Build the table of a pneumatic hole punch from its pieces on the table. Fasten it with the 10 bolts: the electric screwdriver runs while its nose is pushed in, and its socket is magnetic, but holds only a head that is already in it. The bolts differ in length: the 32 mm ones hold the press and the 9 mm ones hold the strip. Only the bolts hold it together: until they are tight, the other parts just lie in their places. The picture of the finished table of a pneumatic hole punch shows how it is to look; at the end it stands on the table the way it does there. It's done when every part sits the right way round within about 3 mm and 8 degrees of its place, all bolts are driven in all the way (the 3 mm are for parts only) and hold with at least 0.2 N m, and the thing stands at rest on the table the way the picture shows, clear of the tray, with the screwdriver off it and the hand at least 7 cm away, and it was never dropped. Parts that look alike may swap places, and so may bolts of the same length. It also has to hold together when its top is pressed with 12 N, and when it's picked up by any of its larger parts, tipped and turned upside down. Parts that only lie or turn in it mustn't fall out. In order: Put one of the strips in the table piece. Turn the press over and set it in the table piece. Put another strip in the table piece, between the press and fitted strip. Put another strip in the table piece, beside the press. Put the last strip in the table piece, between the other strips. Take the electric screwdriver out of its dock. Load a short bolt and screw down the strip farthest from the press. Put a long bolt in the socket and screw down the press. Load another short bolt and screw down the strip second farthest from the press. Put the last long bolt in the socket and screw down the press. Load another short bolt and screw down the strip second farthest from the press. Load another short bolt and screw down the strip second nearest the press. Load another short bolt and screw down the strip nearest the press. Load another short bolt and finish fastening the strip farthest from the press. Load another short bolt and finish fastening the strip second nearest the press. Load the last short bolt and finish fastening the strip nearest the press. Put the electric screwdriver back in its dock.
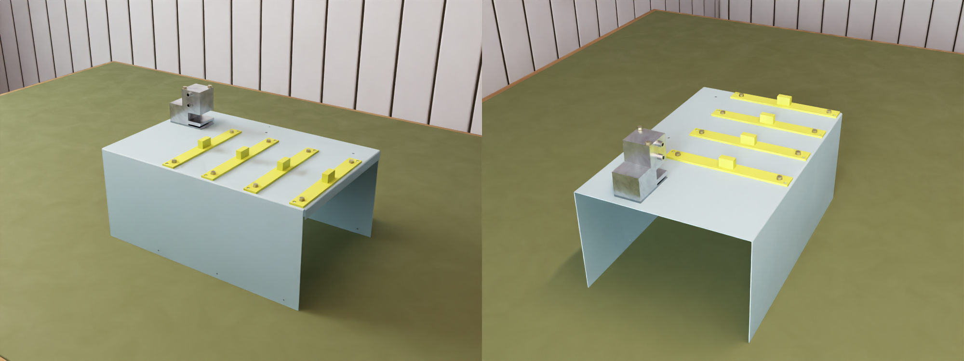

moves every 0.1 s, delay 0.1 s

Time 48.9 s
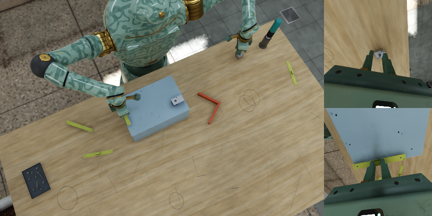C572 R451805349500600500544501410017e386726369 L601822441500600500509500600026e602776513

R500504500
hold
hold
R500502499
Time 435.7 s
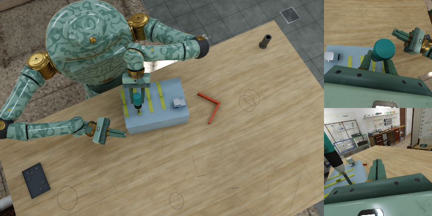C572 R459786315599503483483501401002e336761318 L472770348499580440400495495033e537749403

hold
hold
hold
hold
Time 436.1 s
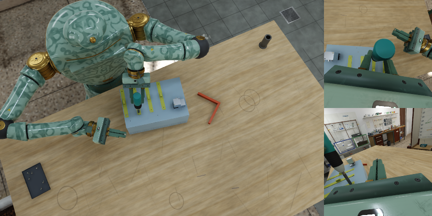C572 R459786315599503483483501401002e336761318 L472770348499580440400495495033e537749403

hold
hold
hold
hold
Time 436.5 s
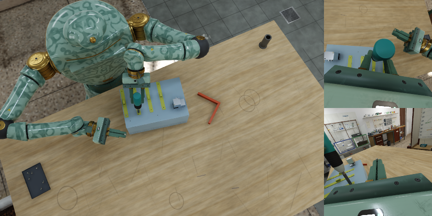C572 R459786315599503483483501401002e336761318 L472770348499580440400495495033e537749403

hold
hold
hold
hold
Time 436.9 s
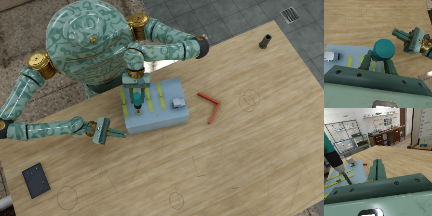C572 R459786315599503483483501401002e336761318 L472770348499580440400495495033e537749403

hold
hold
hold
hold
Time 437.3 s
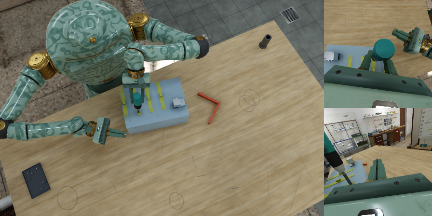C572 R459786315599503483483501401002e336761318 L472770348498580440400495496033e538749403

hold
hold
L499500500
L499499500
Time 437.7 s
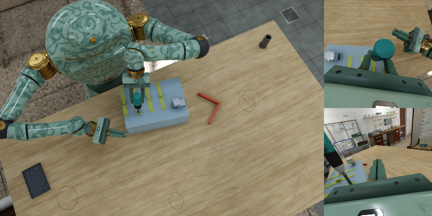C572 R459786315599503483483501401002e336761318 L472770348499580440400495495033e537749403

hold
hold
hold
hold
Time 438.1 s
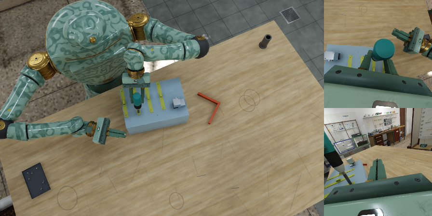C572 R459786315599503483483501401002e336761318 L472769348499580440400495495033e537749403

L499501499499500501500
L498500498500500501500
L499499498501500501500
L499499497
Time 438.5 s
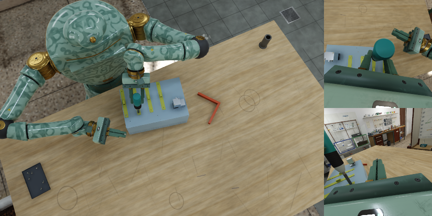C572 R459786315599503483483500401002e336761318 L472769348499581441400495495033e537749403

L499500498501500501500
L500500498
L499500499500500501500
hold
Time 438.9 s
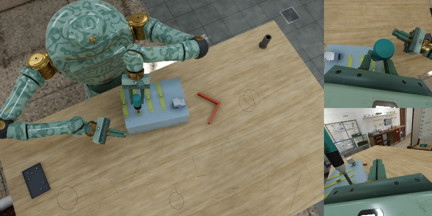C572 R458786315599503483483500401002e336761318 L472769347499582443400495495033e537748402

L499500499
hold
hold
hold
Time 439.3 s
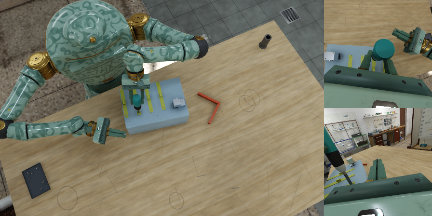C572 R459786315599503483483500401002e336761318 L472769347499582443400495495033e536748402

hold
hold
hold
hold
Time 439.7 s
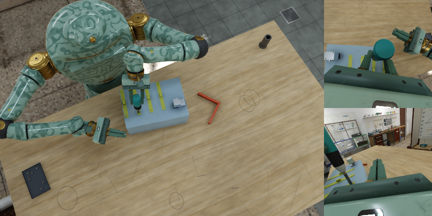C572 R459786315599503483483500401002e336761318 L472769347499582443400495495033e536748402

hold
L499501499
hold
L500499499
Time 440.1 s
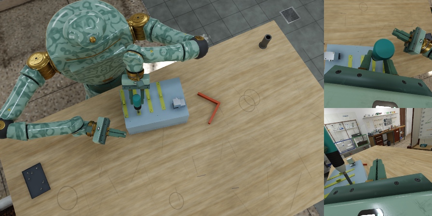C572 R458786315599503483483500401002e336761318 L472770347499582443400496495033e536748402

hold
L499501499
L499500500
hold
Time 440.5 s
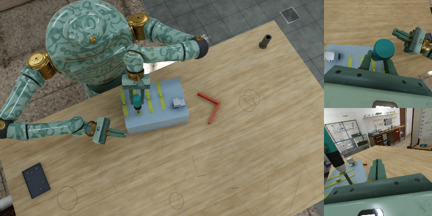C572 R458786315599503483483500401002e336761318 L472769347499582443400495495033e536748402

L499501499
L499502499
L499503499
L499505498
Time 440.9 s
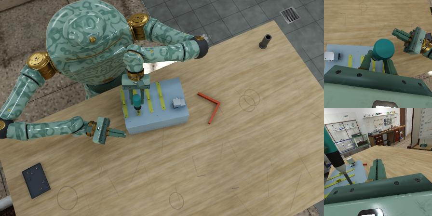C572 R458786315599503483483500401002e336761318 L472770347499582443400495495033e537748402

L499505499
L498504499
L499504499
L499504499
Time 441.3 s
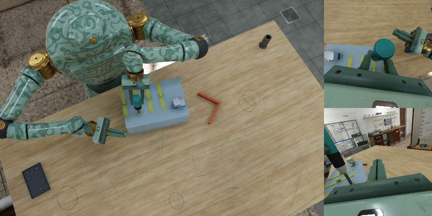C572 R458786315599503483483500401002e336761318 L472770347500582443400496494033e536748402

hold
hold
hold
hold
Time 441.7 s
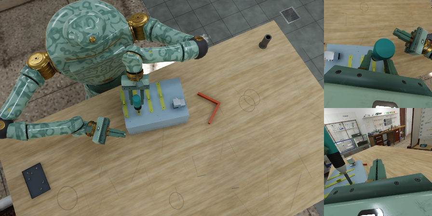C572 R458786315599503483483501401002e336761318 L471771347501582443400497494034e536748402

hold
hold
L500501500
L500499500
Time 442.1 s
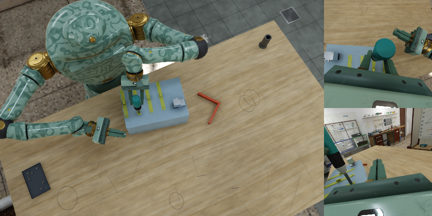C572 R458786315599503483483501401002e336761318 L471771346501582443400497494034e536748402

L501497500
L502496500
L502497500
hold
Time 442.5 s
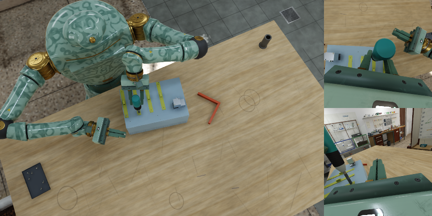C572 R458786315599503483483501401002e336761318 L471770346500582443400497496034e536747402

hold
hold
hold
hold
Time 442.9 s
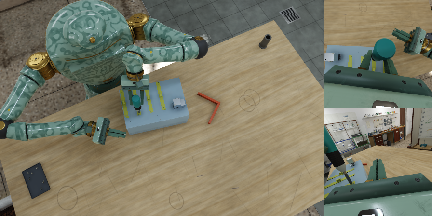C572 R458786315599503483483501401002e336761318 L471770346500582443400496496034e536748402

hold
hold
hold
hold
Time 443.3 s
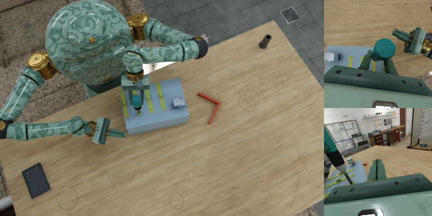C572 R458786315599503483483501401002e336761318 L471770346500582443400497496034e536748402

hold
hold
hold
hold
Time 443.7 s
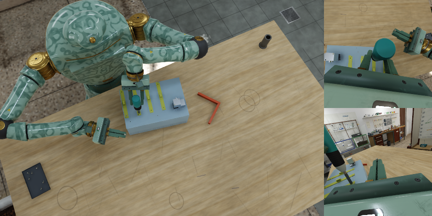C572 R458786315599503483483501401002e336761318 L471770346500582443400497496034e536748402

hold
hold
hold
hold
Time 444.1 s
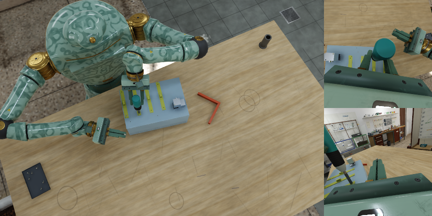C572 R458786315599503483483501401002e336761318 L471770346500582443400497496034e536748402

hold
hold
hold
hold
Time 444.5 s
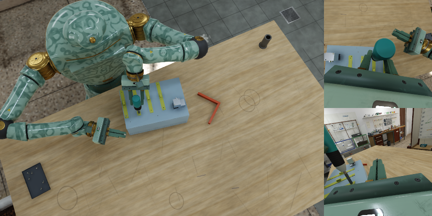C572 R458786315599503483483501401002e336761318 L472770346500582443400497495034e536748402

hold
hold
L499499501500500501500
L498499500500500500500
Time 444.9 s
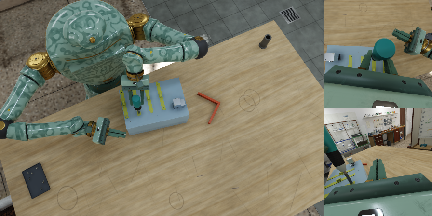C572 R458786315599503483483501401002e336761318 L471770346500582443400497495034e536748402

L497499500500500499500
L496499499500500499500
L496499499501500499500
L496499499500500499500
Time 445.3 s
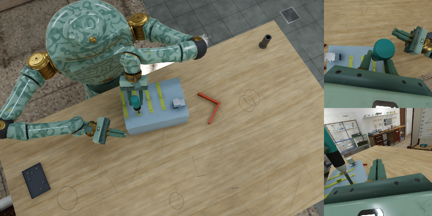C572 R459786315599503483483500401002e336761318 L470770346503583445400500495034e534746400

hold
hold
L499499499
hold
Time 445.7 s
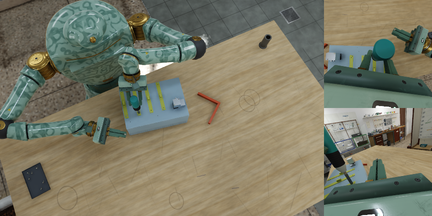C572 R459786315599503483483500401002e336761318 L470770345504584446400502495034e533744399

hold
hold
hold
hold
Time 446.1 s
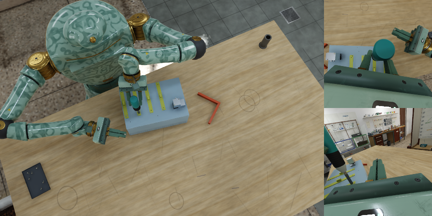C572 R459786315599503483483500401002e336761318 L470770345504584446400502495034e533744399

hold
hold
hold
hold
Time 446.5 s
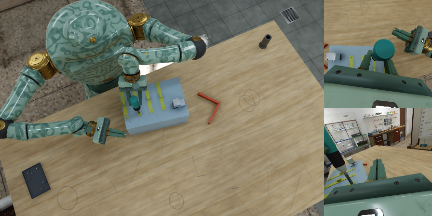C572 R459786315599503483483500401002e336761318 L470770345504584446400502495034e533744399

hold
hold
hold
hold
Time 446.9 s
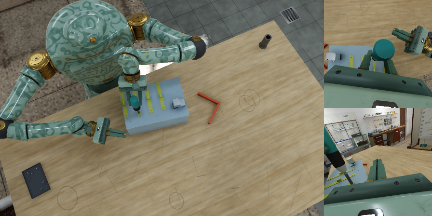C572 R459786315599503483483500401002e336761318 L470770345504584445400502495034e533744399

hold
hold
hold
hold
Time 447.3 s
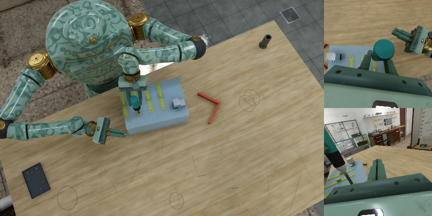C572 R459786315599503483483500401002e336761318 L470770345504584445400502495034e533744399

hold
hold
hold
hold
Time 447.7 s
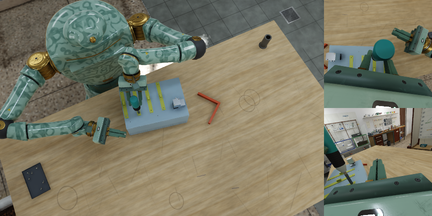C572 R459786315599503483483500401002e336761318 L470770345504584446400502495034e533744399

hold
hold
hold
hold
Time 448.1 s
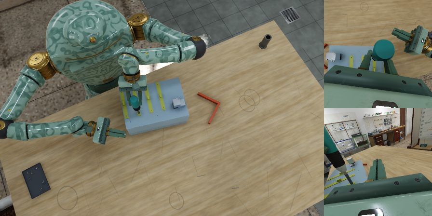C572 R459786315599503483483500401002e336761318 L470769345504584445400501495033e533744399

hold
hold
hold
hold
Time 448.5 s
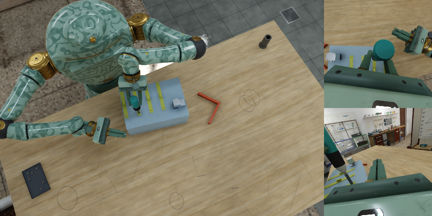C572 R459786315599503483483500401002e336761318 L470769345504584445400502495033e533744399

hold
hold
hold
hold
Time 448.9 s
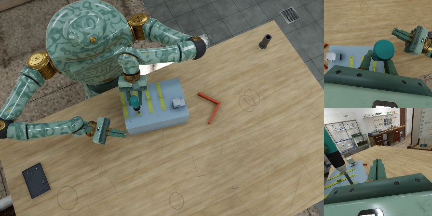C572 R459786315599503483483500401002e336761318 L470769345504584445400502496033e533744399

hold
L499501499
L499500499
hold
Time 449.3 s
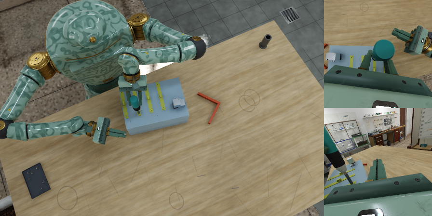C572 R459786315599503483483500401002e336761318 L470769345504584445400502495033e533744399

hold
hold
hold
hold
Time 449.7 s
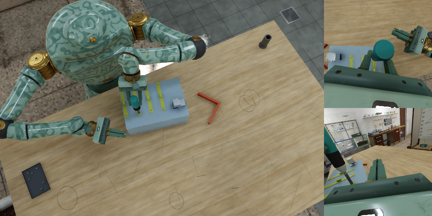C572 R459786315599503483483500401002e336761318 L470769345504584445400502495033e533744399

hold
hold
hold
hold
